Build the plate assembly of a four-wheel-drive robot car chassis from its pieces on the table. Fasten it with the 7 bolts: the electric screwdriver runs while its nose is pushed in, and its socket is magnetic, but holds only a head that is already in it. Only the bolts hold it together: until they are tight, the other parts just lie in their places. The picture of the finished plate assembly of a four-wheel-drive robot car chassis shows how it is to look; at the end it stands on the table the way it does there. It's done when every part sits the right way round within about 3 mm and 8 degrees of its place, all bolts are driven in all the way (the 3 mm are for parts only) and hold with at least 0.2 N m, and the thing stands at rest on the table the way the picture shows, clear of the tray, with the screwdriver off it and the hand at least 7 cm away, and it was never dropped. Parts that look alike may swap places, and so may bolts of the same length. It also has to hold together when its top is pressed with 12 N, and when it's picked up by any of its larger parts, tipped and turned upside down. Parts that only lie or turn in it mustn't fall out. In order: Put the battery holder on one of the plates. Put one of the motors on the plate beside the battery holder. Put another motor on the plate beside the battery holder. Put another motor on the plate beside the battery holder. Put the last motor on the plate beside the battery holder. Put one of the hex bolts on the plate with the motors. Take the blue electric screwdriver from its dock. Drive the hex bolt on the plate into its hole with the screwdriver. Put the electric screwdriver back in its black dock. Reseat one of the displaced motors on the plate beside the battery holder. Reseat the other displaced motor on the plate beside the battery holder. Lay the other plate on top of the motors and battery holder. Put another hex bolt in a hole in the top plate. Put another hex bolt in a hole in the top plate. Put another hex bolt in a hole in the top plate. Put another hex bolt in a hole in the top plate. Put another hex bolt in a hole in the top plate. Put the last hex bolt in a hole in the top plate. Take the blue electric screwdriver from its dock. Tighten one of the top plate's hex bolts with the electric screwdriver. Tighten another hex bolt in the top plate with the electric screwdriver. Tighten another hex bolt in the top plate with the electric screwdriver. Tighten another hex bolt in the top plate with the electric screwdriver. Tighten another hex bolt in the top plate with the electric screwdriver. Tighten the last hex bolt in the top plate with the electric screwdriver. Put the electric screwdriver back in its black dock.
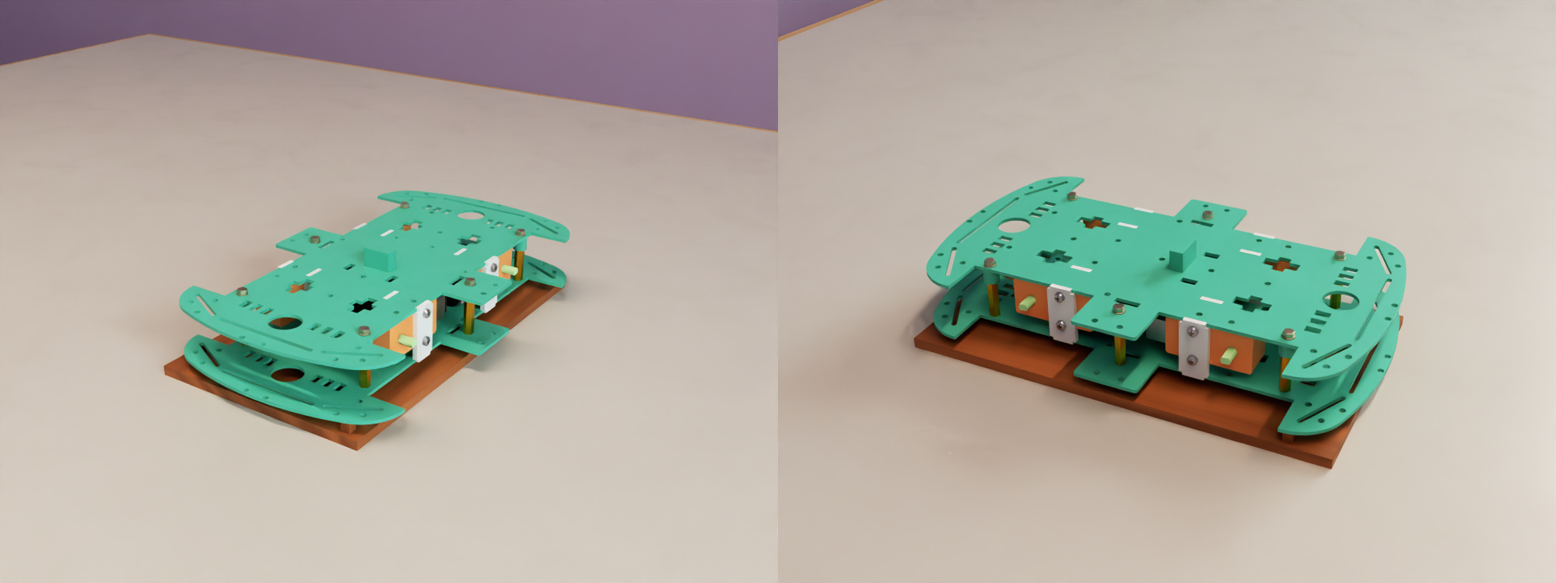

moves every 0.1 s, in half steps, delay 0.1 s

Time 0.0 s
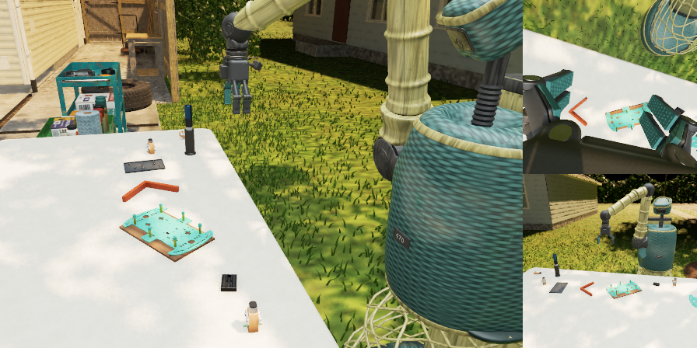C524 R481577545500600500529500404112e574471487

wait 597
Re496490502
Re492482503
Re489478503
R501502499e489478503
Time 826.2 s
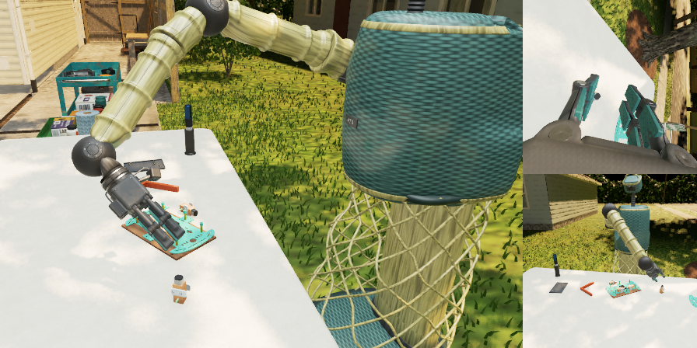C524 R453615425573563473521442421046e463512524

R488506495526514478500
R490506493525514479500
R488506492526514480500
R485510492527514482500
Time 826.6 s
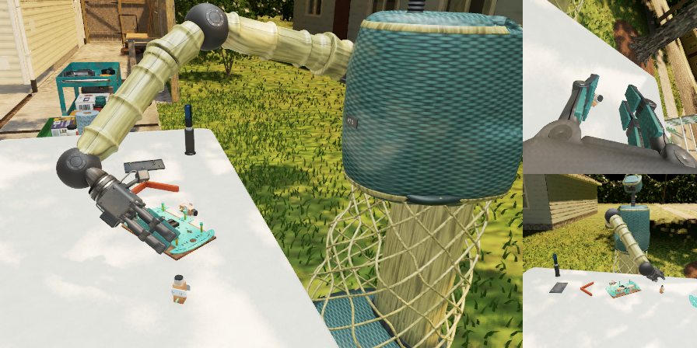C524 R451616424580555476504456410046e463520519

R487512491529514483500
R487518491530514484500
R485524492531516487500
R487534494529516489500
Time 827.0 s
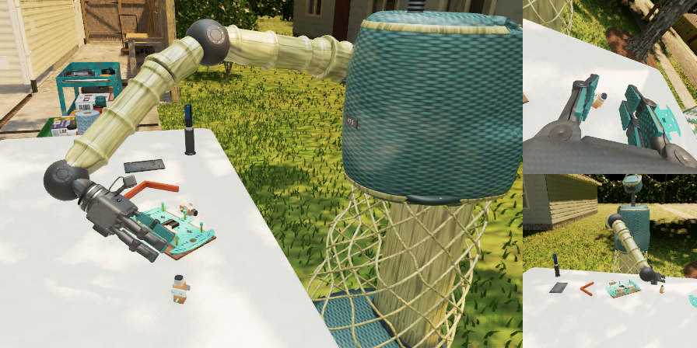C524 R448619422584550479491474404046e464528515

R488542492526516489500
R493546493522512490500
R497548494517508494500
R498538496510506498500
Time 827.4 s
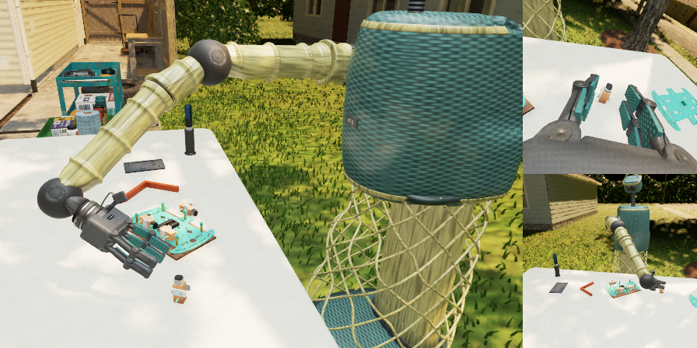C524 R445629421586547480478497402046e466543509

R500526500
R499514501
R500506500500500500500
hold
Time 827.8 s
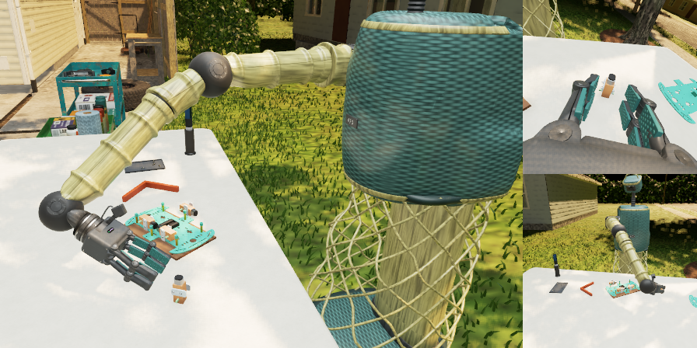C524 R445634420586547479476500403046e466546509

hold
R501500501
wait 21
R503502500
R507504498
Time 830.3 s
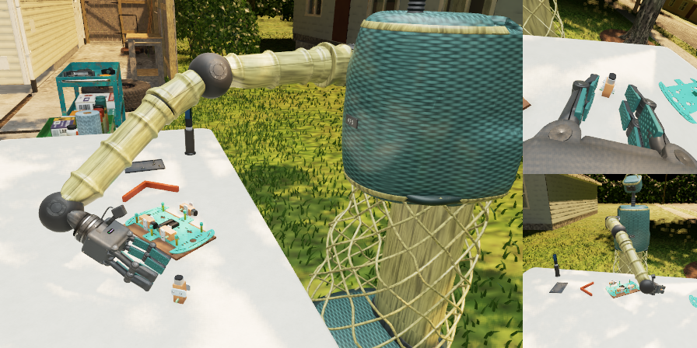C524 R445634420586547479477500403046e466546509

R514512497
R524520495499500499500
R532526494
R535526494500502497500
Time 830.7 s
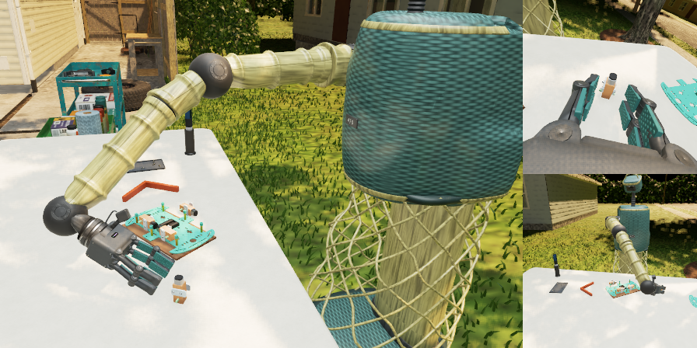C524 R449637420586547479477500403046e467546508

R527522495
R517516496
R507508498
R504502498
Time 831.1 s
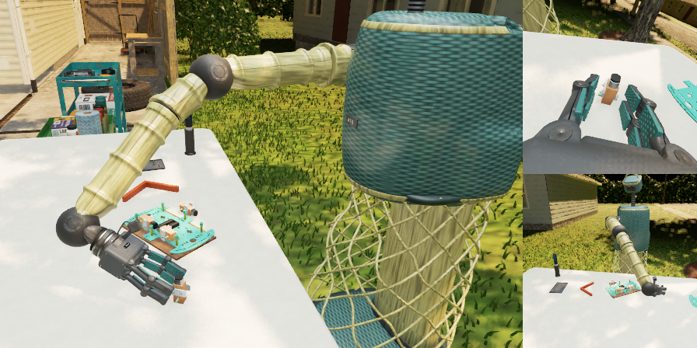C524 R454642419586546478476500403046e467547508

hold
hold
hold
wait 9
R500500500500500500468
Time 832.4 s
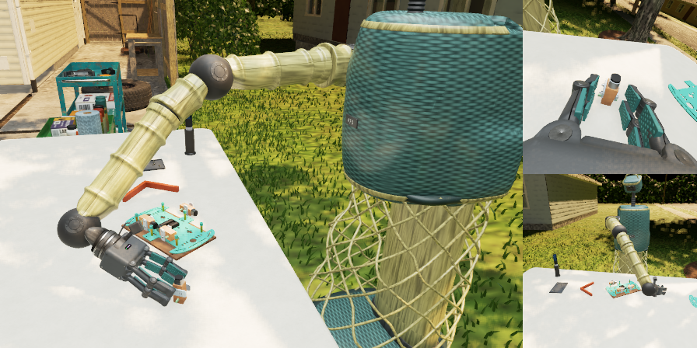C524 R454642418586546478476500403046e467547508

hold
hold
R500500500
hold
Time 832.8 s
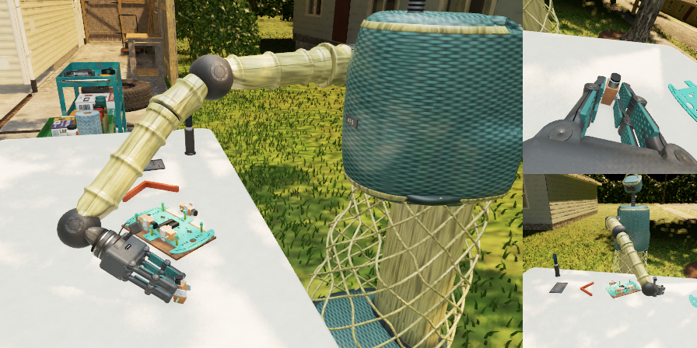C524 R454642418586546478476500403025e467547508

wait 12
R500496500
R500490500
R501476501
R503462503499498501500
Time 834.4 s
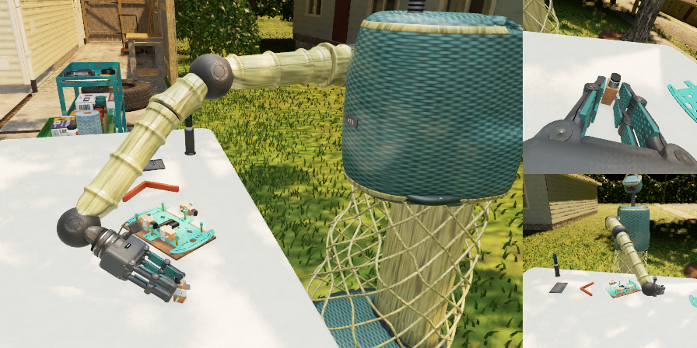C524 R454640418586546478476500403025e467545508

R502450507494496503500
R502448513489494506500
R501454520482492508500
R500464524476488511500
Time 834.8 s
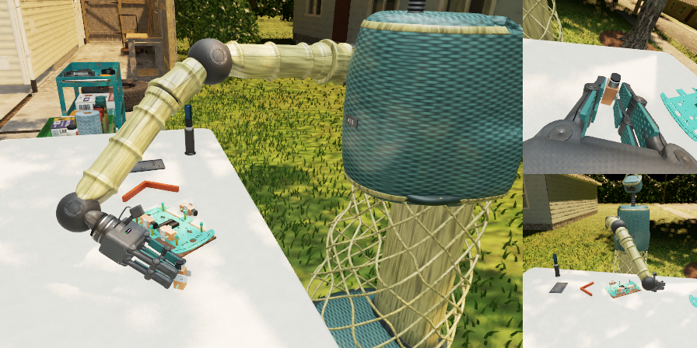C524 R455630420585548478479493402025e465532512

R498472528472484515500
R497476530472484515500
R496478531472484515500
R494482533472482515500
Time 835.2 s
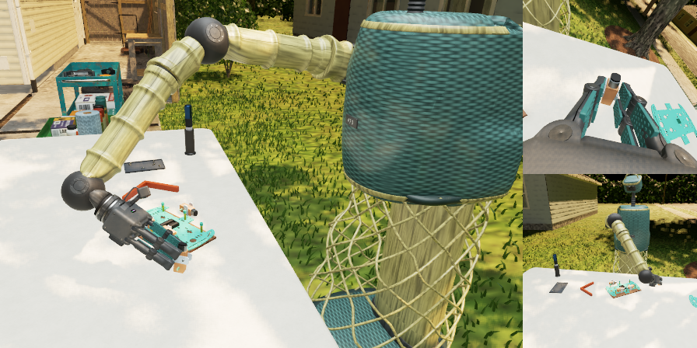C524 R454625426582552477491472404025e463522520

R497484530471482517500e494460530
R498488528474482517500
R498488528474482517500
R497488530474482517500
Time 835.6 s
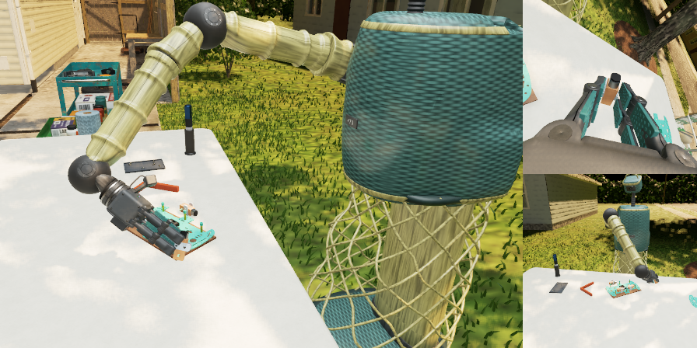C524 R454622433578558477508453412025e461514527

R497490533474480517500
R499492531474480517500
R497492530474480517500
R496494531475480515500
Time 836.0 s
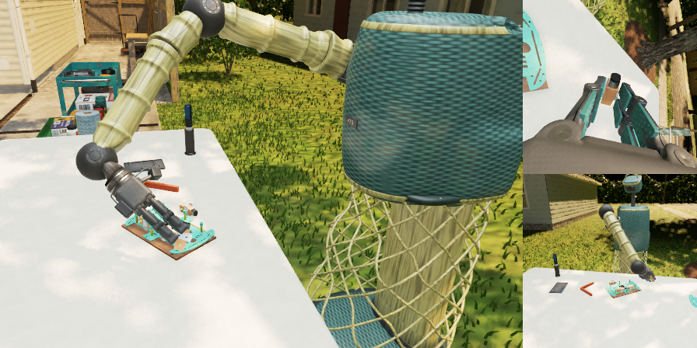C524 R453620440574563475527439426025e460508535

R496496531477480517500
R496496531475480518500
R499496531475478518500
R500496533477478517500
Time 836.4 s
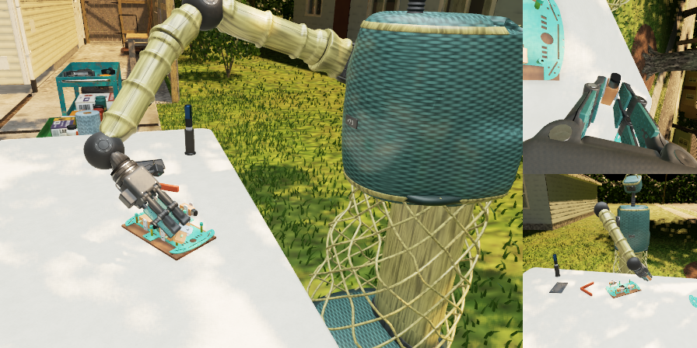C524 R452619446569567474546431443025e458505544

R500496533477478517500
R499496531477478517500
R499498531478476518500
R500500533478476518500
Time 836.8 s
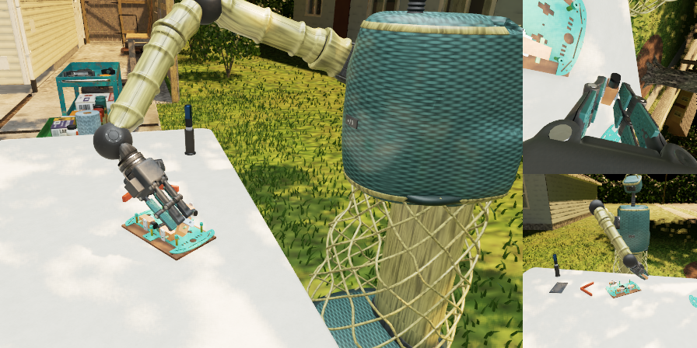C524 R452619453565571473562430465025e457502554

R499500531478476518500
R499502531480476517500
R500502530480476517500
R498502528480476517500
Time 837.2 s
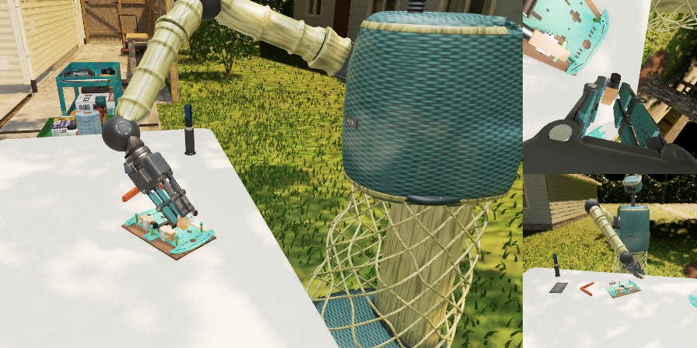C524 R452619460560575473576436488025e456500563

R496502529481476518500
R496502529481476518500
R497502530481474518500
R499502534481474518500
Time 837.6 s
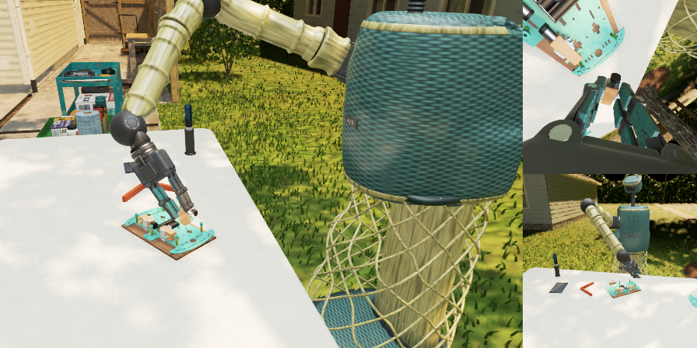C524 R451620466555579472583445509025e455500569

R499502534482474519500
R499502531484474518500
R500504530484474518500
R498506528484472518500
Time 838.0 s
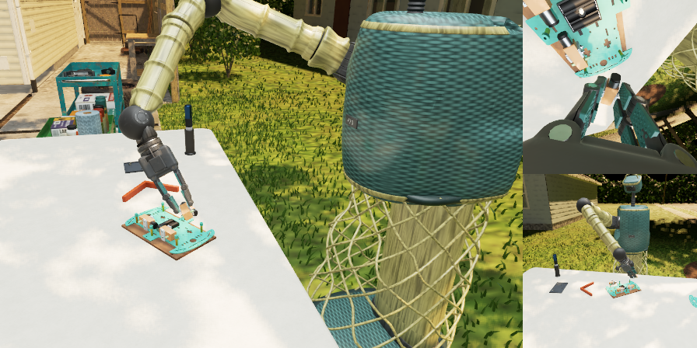C524 R451620474549582472585461535025e455499580

R499504531484472518500
R497504530484474518500
R499504531484472518500
R499504531485472519500
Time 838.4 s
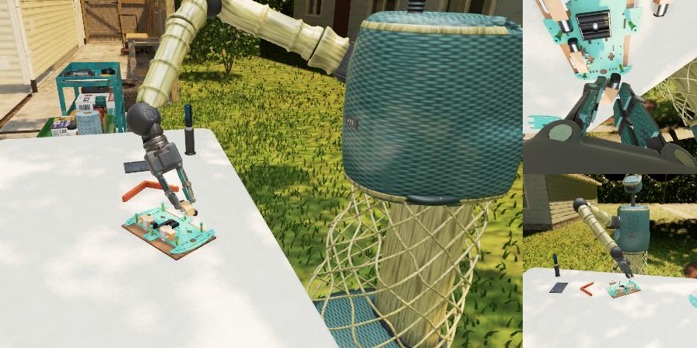C524 R451622480544585471580478556025e456500589

R500506530487474518500
R500510530488474516500
R498516526489478515500
R498520520492484512500
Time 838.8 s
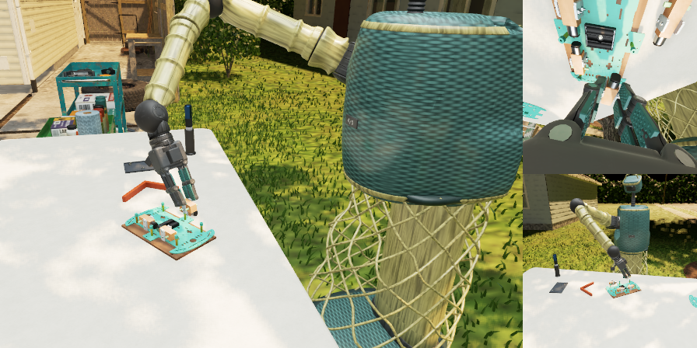C524 R450624487538587470569495572025e456501597

R501522511496490507500
R502518504497496503500
R501512501499498501500
hold
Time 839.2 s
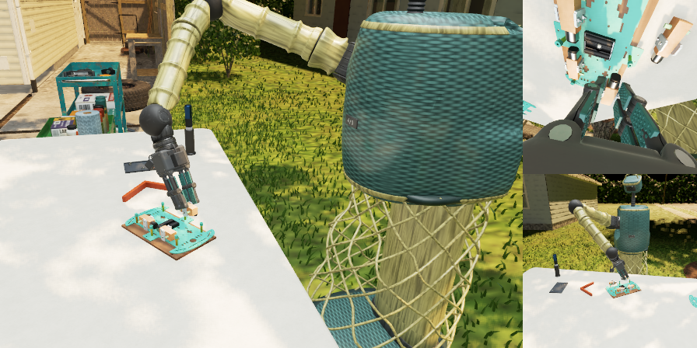C524 R450628489536588469564500577025e455503598

hold
hold
R501500499
hold
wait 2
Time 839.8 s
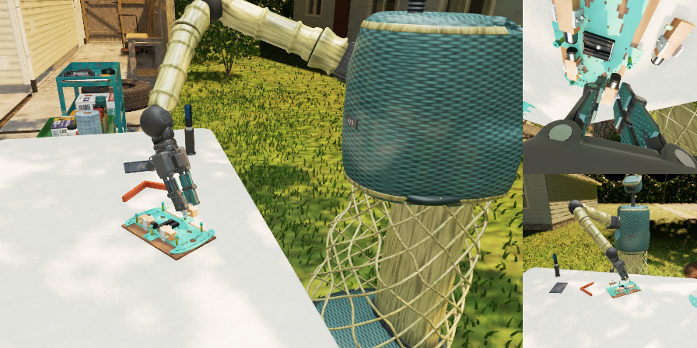C524 R450628489536588470564500577025e455503598

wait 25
R501504499501500501500
R501510499503500503500
R503518500505500507500
R504524501506498508500
R506526500506498508500
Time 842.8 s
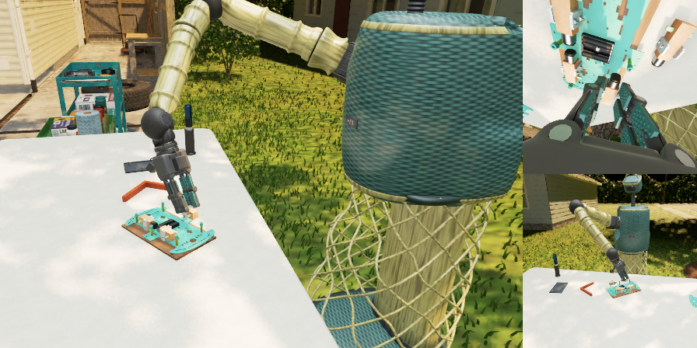C524 R451631489533590472564501577025e455501593

R503524497506500508500
R501516499506500505500
R503510500503500503500
R503506500
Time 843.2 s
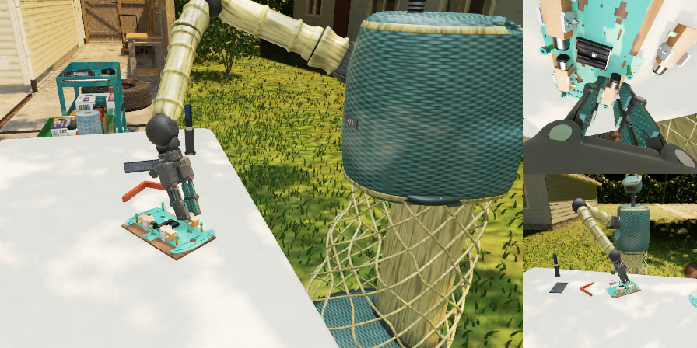C524 R451636489529592476564500577025e455500588

R501504499
R499502499
R499502499
R499502499
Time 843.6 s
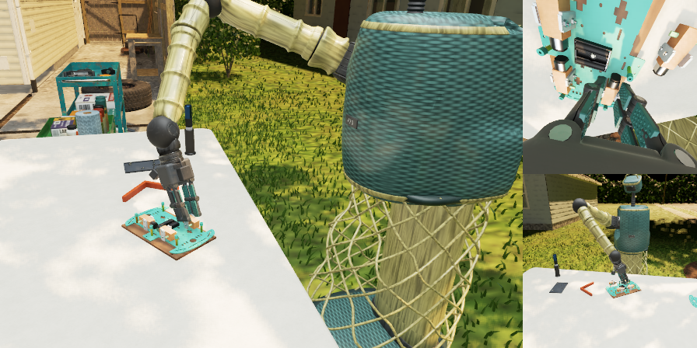C524 R451637489529593476564500577025e455500587

hold
R499502499
hold
hold
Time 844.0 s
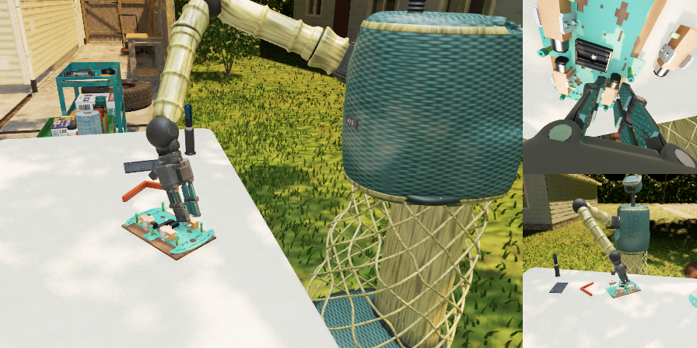C524 R451637488529593476564500577025e455500587

R501500499
R503500497
hold
R501502499497500497500
R500502500495500493500
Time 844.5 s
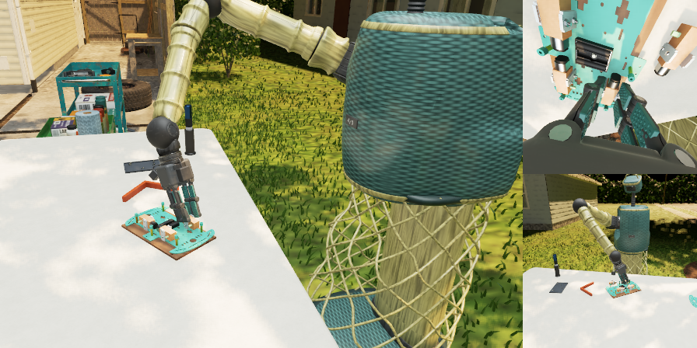C524 R451637488529593476564500577025e455500587

R497502500492500490500
R497502500492500490500
R497500500494500495500
R499502501
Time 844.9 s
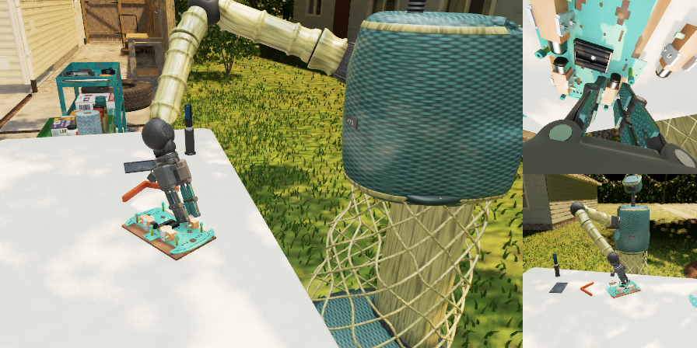C524 R451637489535589471563500577025e453507593

hold
hold
R499500499
hold
hold
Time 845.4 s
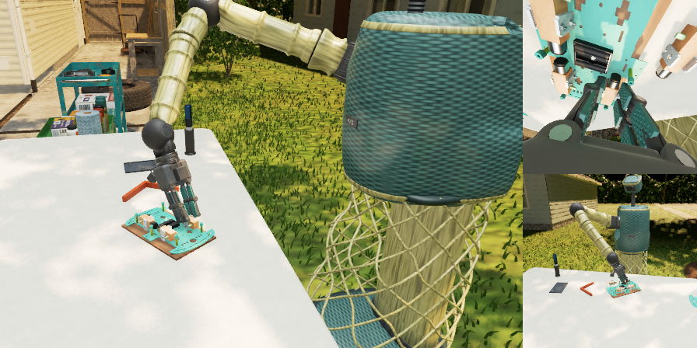C524 R451637489535589471563500577025e453507593

R500500500500500500514
R501500499500500500507
hold
hold
